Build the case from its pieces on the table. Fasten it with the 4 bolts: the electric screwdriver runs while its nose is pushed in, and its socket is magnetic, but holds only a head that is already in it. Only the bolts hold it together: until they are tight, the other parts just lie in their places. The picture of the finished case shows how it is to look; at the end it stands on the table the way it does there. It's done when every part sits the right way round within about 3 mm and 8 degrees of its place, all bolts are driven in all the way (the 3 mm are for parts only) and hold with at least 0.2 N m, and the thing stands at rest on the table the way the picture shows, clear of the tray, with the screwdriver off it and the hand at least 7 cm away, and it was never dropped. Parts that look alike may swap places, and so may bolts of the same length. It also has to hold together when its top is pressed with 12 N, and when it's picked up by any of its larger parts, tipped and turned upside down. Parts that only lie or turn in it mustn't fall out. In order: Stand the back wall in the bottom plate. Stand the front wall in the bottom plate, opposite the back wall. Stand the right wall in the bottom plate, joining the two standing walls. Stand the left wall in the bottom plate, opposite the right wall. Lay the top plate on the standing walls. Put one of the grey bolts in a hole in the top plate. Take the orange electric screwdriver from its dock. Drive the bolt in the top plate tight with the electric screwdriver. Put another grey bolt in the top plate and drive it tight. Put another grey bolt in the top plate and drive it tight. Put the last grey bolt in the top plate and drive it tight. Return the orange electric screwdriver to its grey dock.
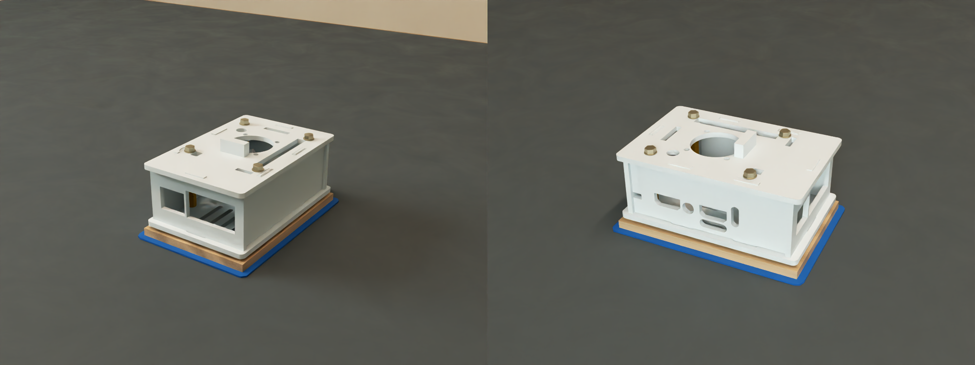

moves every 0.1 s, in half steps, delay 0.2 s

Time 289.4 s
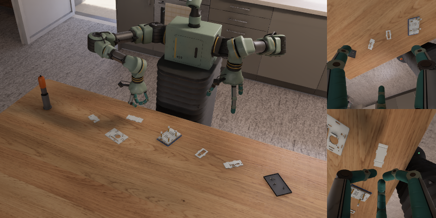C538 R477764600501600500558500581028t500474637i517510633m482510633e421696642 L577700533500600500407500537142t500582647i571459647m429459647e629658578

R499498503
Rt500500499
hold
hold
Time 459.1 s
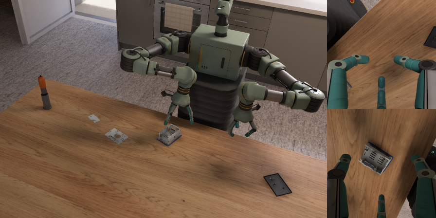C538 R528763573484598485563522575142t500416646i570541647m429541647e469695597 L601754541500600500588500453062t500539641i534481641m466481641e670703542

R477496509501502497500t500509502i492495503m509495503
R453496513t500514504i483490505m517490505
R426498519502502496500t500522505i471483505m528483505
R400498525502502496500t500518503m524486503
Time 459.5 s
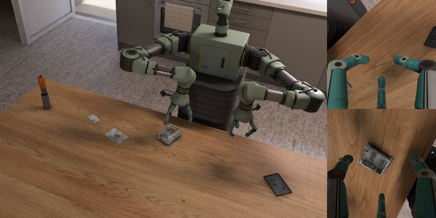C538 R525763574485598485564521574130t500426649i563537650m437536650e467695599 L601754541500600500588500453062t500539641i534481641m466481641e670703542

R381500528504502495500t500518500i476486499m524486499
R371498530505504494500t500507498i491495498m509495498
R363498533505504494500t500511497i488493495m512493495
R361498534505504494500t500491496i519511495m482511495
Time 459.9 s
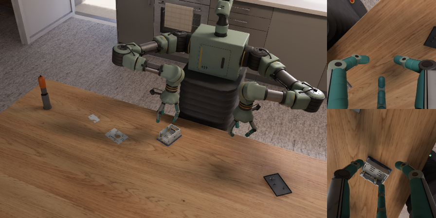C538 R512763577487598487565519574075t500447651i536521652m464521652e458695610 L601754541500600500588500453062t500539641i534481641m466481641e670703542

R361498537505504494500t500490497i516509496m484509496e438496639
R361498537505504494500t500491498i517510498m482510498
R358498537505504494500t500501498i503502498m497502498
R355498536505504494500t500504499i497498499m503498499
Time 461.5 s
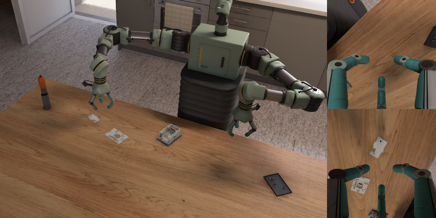C538 R428766596499600499571501570056t500463643i531518643m469518643e438697667 L600754541500600500588500453062t500539641i534481641m466481641e670702542

R456556513t500507495i491495492m509495492
R472546509t500488499i516509502m484509502
R486532505t500484503i520511506m480511506 L503498501
R494518502
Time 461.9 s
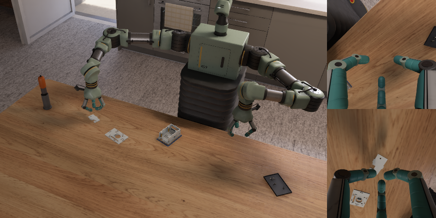C538 R418775599500600500572500570017t500479635i512507632m488507632e438700666 L600754541500600500588500453062t500539641i534481641m466481641e670702542

R498508501500500500500
hold
hold
Rt500499500
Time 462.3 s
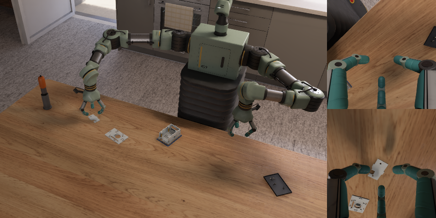C538 R416779599500600500572500569058t500463639i532518638m468518638e438701665 L600754541500600500588500453062t500539641i534481641m466481641e670702542

Rt500500499
hold
Rt500501500
hold
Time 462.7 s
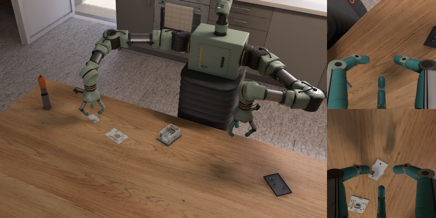C538 R416779599500600500572500569058t500463639i532518638m468518638e438701665 L600754541500600500588500453062t500539641i534481641m466481641e670702542

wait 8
R503502501
R506514498
R509524496500502500500
R511530495
R511530495
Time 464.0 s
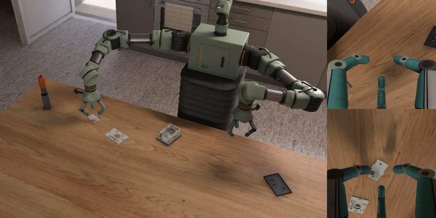C538 R416780599500600500572500570057t500463639i532518638m468518638e438702665 L600754541500600500588500453062t500539641i534481641m466481641e670702542

R507528495
R505524497t500500499i499500499m501500499
R502520499
R502514499t500502498i499500500m501500500
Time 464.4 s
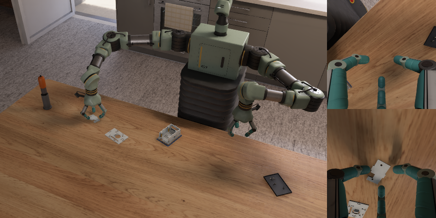C538 R418785598500600500573500569057t500463639i532518638m468518638e438704663 L600754541500600500588500453062t500539641i534481641m466481641e670702542

R503512501t500503499i496498499m504498499
R503508501t500505499i493496498m507496498
R503510501t500505498i492495497m508495497
R501512502
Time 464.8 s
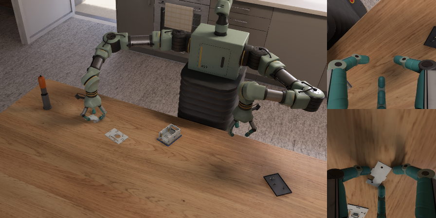C538 R418787598500600500573500569052t500466637i530517637m471517637e439705662 L600754541500600500588500453062t500539641i534481641m466481641e670702542

Rt500504499m503498498
Rt500505497i496497495m503498495
Rt500506496
hold
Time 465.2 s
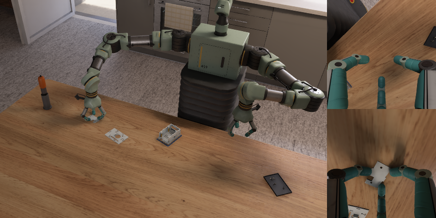C538 R417788598499600499573501569043t500468635i525515635m476514635e439705662 L600754541500600500588500453062t500539641i534481641m466481641e670702542

Rm501497499
R505500504t500508498i498496499m502496499
R505494504t500508498i498495499m502495499
R505486504
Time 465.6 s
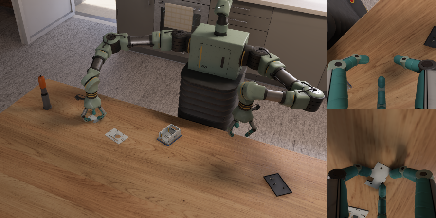C538 R417789598500600499572501569042t500468633i522515632m478515632e439705662 L600754541500600500588500453062t500539641i534481641m466481641e670702542

R502474503i498495498
R501460502t500508497
R500448500
R503444501
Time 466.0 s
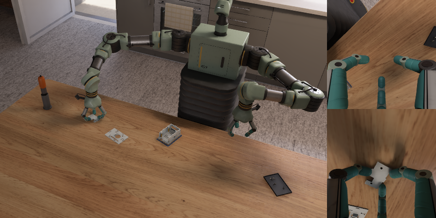C538 R418787598500600500573500569041t500468634i522515632m478515632e439705662 L600754541500600500588500453062t500539641i534481641m466481641e670702542

R501450502
R501460502t500508496
R501474502i499494498
Rm501494499
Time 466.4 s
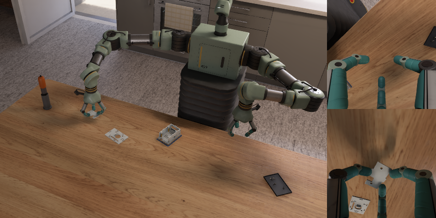C538 R417779598500600499573500569041t500468634i522515632m478515632e438702664 L600754541500600500588500453062t500539641i534481641m466481641e670702542

hold
hold
Rt500509496
hold
Rm500494499
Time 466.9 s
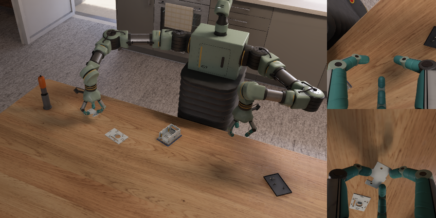C538 R417778598500600500573500569041t500468634i522515632m478515632e438701664 L600754541500600500588500453062t500539641i534481641m466481641e670702542

hold
Ri500494499
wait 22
Lt500501501i501499501m499499501
Lt500511505i509495505m491495505
Lt500526507i518490507m482489507
Lt500534505i528484506m472484505
Lt500528501i526485502m474485502
Lt500516499i519489499m481489499
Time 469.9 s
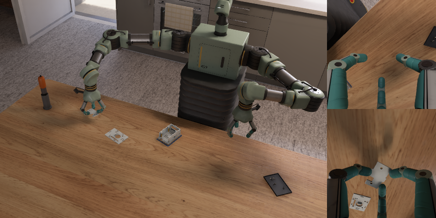C538 R417778598500600500573500569041t500468634i522515632m478515632e438701664 L600754541500600500588500453093t500557648i546474647m454473647e670702542

Lt500508499i510494498m490494498
Lt500506499
hold
hold
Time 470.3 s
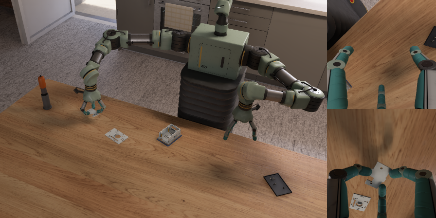C538 R417778598500600500573500569041t500468634i522515632m478515632e438701664 L600754541500600500588500453142t500580647i570460647m430460647e670702542

L501498502500502500500t500497500i499501500m501501500
R506486501 L498496504501512502500t500494501i495503502m505503502
R511470498 L492496506501524504500t500491503i490505504m510506504
R518448495 L482492510501544509500t500487503i484509504m516509504
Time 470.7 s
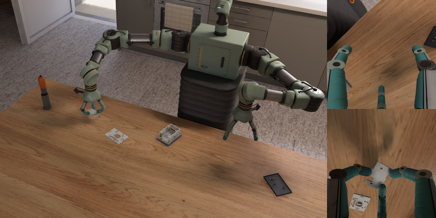C538 R417778598500600500573500569041t500468634i522515632m478515632e438701664 L600754541500600500588500452142t500581647i570460647m430460647e670702542

R529430492500502500500 L475488513502564513500t500486503i482510504m518510504
R544418489499506498500 L466486514501582516500i486508502m514508502
R559414487498508494500e501468502 L460484515501596519500t500493500i491506500m510506500
R576424484497514488500 L458484517499602523500t500495499i494504499m507504499
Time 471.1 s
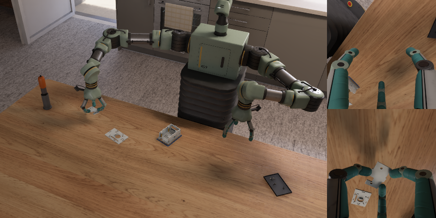C538 R419772597500600499573500569041t500468634i522515632m478515632e438700665 L598753542497600501578503437115t500568650i555468651m445468651e670702542

R592440478496518483500 L456484518495604525500t500494498i494503498m506503498
R610460473495526479500 L456486518494604526500t500492498i493504497m507504497
R626474467493530476500 L456486518490606528500t500490498i492505497m508505497
R635484463494532473500 L456486518488606528500t500485497i488507495m512507495
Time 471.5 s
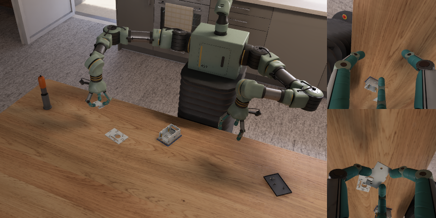C538 R431760594505600497578497563041t500468634i523515632m478515632e438695666 L590751545487599506530509405090t500559649i544475650m457475650e668701541

R637490462494532470500 L456484518484604530500t500501498i502499498m498499498
R637492462496534469500 L456484518482604530500t500498499
R635492463497534468500e501510470 L456484518480602531500t500497500i502499500m497499500
R637494462497534468500 L456484518477602533500t500495500i498501500
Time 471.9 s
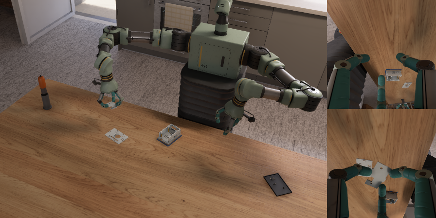C538 R448758589516598493585490552041t500468634i523515632m478515632e438696664 L584749547478597509482505402067t500547647i534480646m466480646e667701541

R638494461500532468500 L456484518475600534500t500493500i495502500m504502500
R641496462500532468500 L455484519472600536500t500495500i496502500m504502500
R639498463502532467500 L454484517469600536500t500493500i494504500m506503500
R639496466503532466500e504522453 L454484517467598537500t500492500i494504500m506503500
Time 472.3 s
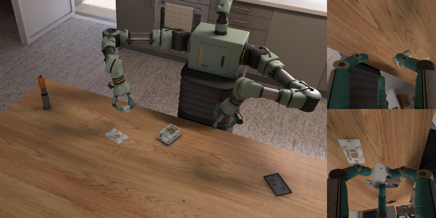C538 R472757582532594487590474535041t500468634i523515632m478515632e439699658 L576747550467593514430486430069t500543647i536479647m463479646e665701540

R636496468502532464500 L454482517463596538500t500496499i495503499m505503499
R634494469505530465500 L456484518463592538500t500491498i489506497m511506497
R632492470505530465500 L458482517463586538500t500489497i485508495m514508496
R634494469507530464500 L464486515467574533500t500488497i485509495m515508495
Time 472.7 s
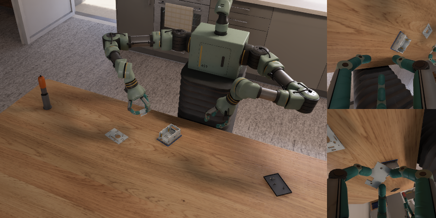C538 R493757576545587482589458519041t500468634i523515632m478515632e439703651 L568745552458589518411462476054t500536646i530483646m470483646e662703539

R637496467507528464500 L472488512472560526500t500489498i487507496m513507496
R638498464508528463500e521538428 L481492511479542519500t500491498i491505497m510506497
R637498462510526464500 L487494506486528515500t500491498i491505497m509505497e496504498
R635498463511526463500 L493496505491516508500t500492498i492505498m508505498
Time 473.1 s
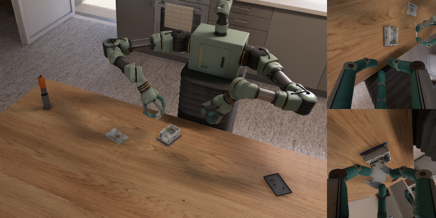C538 R513756571557579477581442505041t500468634i523515632m478515632e442708642 L563742554451584521417447518019t500522643i513492641m486492641e661704539

R636496465511524463500 Lt500493498i493504498m506504498
R630494467511522463500 L501496502t500496500i497502500m503502500
R622498472511520466500 Lt500510506i514492507m487492507
R601498477510518472500 Li514491507
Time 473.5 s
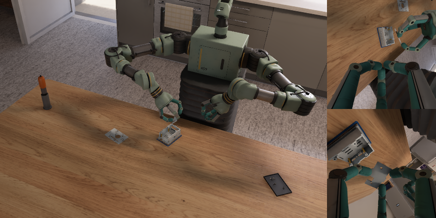C538 R534756565568568473569428491041t500468634i523515632m478515632e446715630 L561742555449583521422445529001t500512641i506497639m493497639e661704538

R580498482509514477500
R557498488506510484500 Lm495497502
R538498491
R521498495501504494500
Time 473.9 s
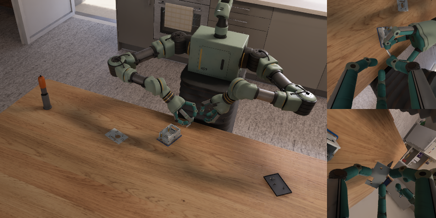C538 R549756561575559470556420481041t500468634i522514632m478515632e451721622 L561742555449583521422444529028t500522647i519489646m481489646e661704538

R511498498
hold
hold
hold
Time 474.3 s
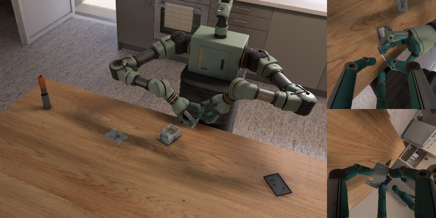C538 R553756560576557469553418479041t500468634i522514632m478515632e453723621 L561742555449583521422444529029t500523647i520489646m480489646e661704538

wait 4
L498502504
L492510506
L485522510
L477532513
L474540515
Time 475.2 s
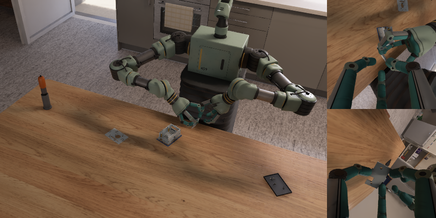C538 R553756560576557469553418479041t500468634i522514632m478515632e453723621 L561743555449583521422444529029t500523647i520489646m480489646e660705538

L474538515
L477534513499500503500
L482530512
L485526510
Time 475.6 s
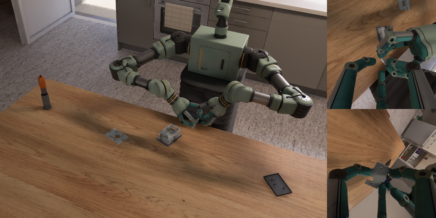C538 R553756560576557469553418479041t500468634i522514632m478515632e453723621 L557749557449583521422444529029t500523647i520489646m480489646e656709537

L488520508500500500500
L492514506
hold
L497502502
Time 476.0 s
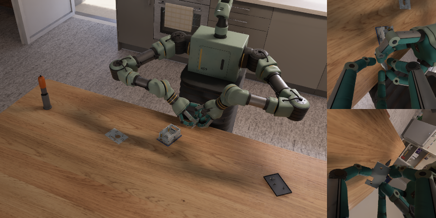C538 R553756560576557469553418479041t500468634i522514632m478515632e453723621 L555753558448583522422444529029t500523647i520489646m480489646e655711537

hold
hold
hold
hold
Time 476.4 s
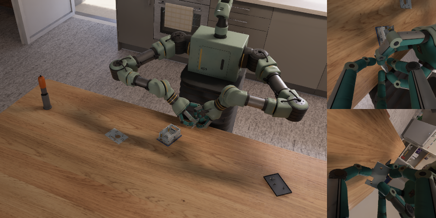C538 R553756560576557469553418479041t500468634i522514632m478515632e453723621 L554754558448583522422444529029t500523647i520489646m480489646e654712537

hold
L501496502
Lt500496500i497501500m502501500
Lt500494500i496502500m504502500
L501496502
Lt500494500i496503500m504502500
Lt500494500i496503500m504502500
Lt500494500i496503500m504502500
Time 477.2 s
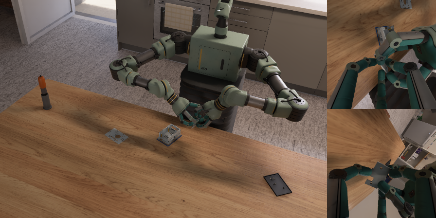C538 R553756560576557469553418479041t500468634i522514632m478515632e453723621 L554754558448583522422444529021t500517647i516490647m484491646e654712537

Lt500494500i496502500m504502500
Lt500494500i495502500m504502500
Lt500494500i495502500m504503500
Lt500500499i495503500m504503500
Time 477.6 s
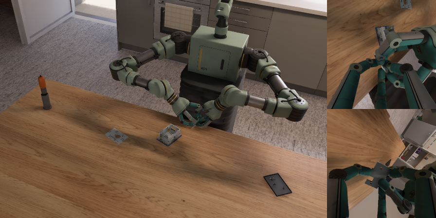C538 R553756560576557469553418479041t500468634i522514632m478515632e453723621 L554754558448583522422444529011t500511647i513493647m487492647e654712537

Li500501500m505503500
Lm506504499
Li502500499m506504499
Lt500494497i492505496m506505496
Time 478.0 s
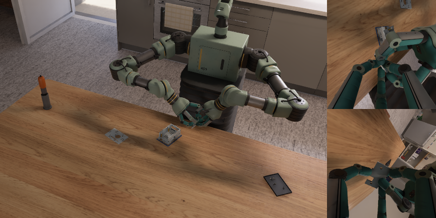C538 R553756560576557469553418479041t500468634i522514632m478515632e453723621 L554754558448583522422444529006t500510647i509494648m490494648e654711537

Lt500488494i485509491m513509490
Lt500483491i479512487m518512485
Li483511488
Li484511489m517511487
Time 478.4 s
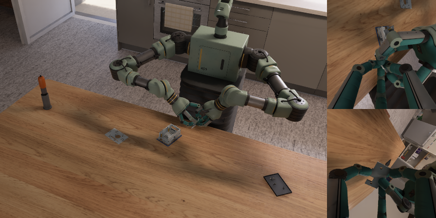C538 R553756560576557469553418479041t500468634i522514632m478515632e453723621 L554754558448583522422444529000t500509646i506495645m495495646e654712537

Rt500506497i500497499m500497499 Lt500485492i483511488m516511488
Rt500502499i500499500m500499500
Rt500499500i501500500m499500500
Rt500497503i502501500m498501500
Rt500495505i504502500m496502500
Rt500494507i506503503m495503502
Rt500493508i511505509m491504509
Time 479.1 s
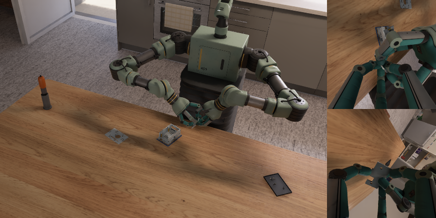C538 R553756560576557469553418479045t500465636i523515632m476516632e453723621 L554754558448583522422444529000t500509646i506495645m495495646e654712537

Rt500496504m492503508
Rt500500501i505502505
Rt500501499m497501502
Rt500502498m497501501 Lm517511487
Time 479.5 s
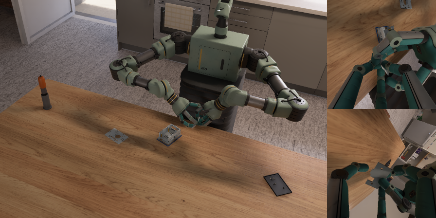C538 R553756560576557469553418479062t500459643i534520640m469519640e452723621 L554754558448583521422444529000t500509646i506495645m495495646e654712537

Rm497501501
R499496503m496500502
R492490506
R482482510
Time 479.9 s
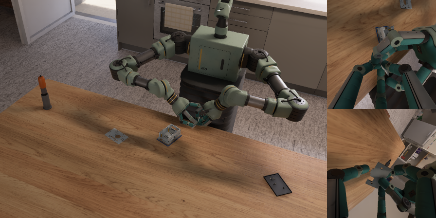C538 R553756560576557469553418479061t500461641i533520640m467519641e452723621 L554754558448583522422444529000t500509646i506495645m495495646e654712537

R470472513
R461466517m501500499
R461466517
R465470517m502500499
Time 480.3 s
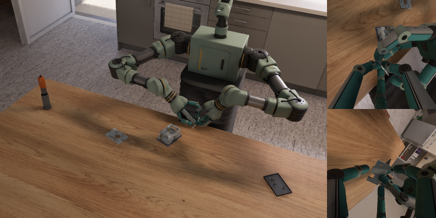C538 R549753561576557469553418479062t500461641i533520640m465519642e450721624 L554754558448583522422444529000t500509646i506495645m495495646e654712537

R475476513
R481482508
hold
R495494503
